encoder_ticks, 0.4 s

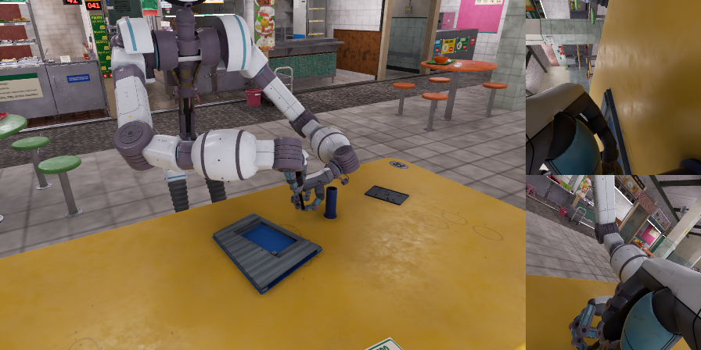R joints 78 11 -70 72 115 -83 -83, 600 187 936, -23 26 -94, -67 66 34, 24, tips 22 31 153, 35 74 155, 9 77 154. L joints 21 41 -12 97 103 -76 -150, 577 229 806, 59 -59 -55, 71 70 0, 0, tips 25 -51 133, 28 -67 135, 9 -56 81. Torso joints 518. Base. Camera 1529 -368 1458, -83 38 -42, 43 90 -3
2932,2178,1252,2867,3351,1109,1100,24,22,31,153,35,74,155,9,77,154,2292,2511,1908,3151,3224,1188,346,0,25,-51,133,28,-67,135,9,-56,81,518,0,0,2048

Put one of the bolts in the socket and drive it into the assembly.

2933,2176,1253,2867,3349,1110,1103,9,24,64,142,32,60,150,8,61,147,2292,2511,1908,3152,3224,1189,346,0,25,-53,132,28,-64,133,9,-56,80,519,0,0,2048
